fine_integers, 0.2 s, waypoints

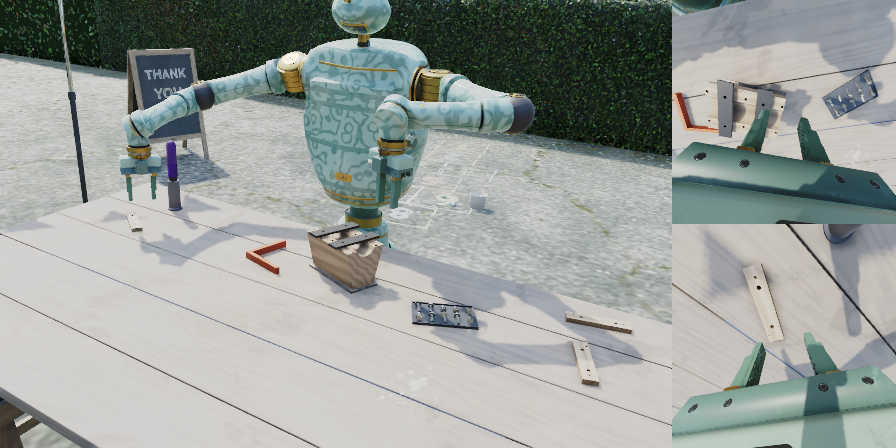R 518 -478 99, 4 1 -100, -81 58 -3, 54. L 421 274 222, 1 0 -100, 39 92 0, 40. Base. Camera 1634 830 692, -80 -46 -38, -51 86 4
51810,-47848,9930,-14158,27609,-174,5421,42085,27437,22211,6217,30700,-25,4020,0,0,0

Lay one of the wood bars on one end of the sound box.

53012,-49547,6677,-14609,27699,-108,5421,41934,29349,22889,6227,30735,13,4020,0,-14,0
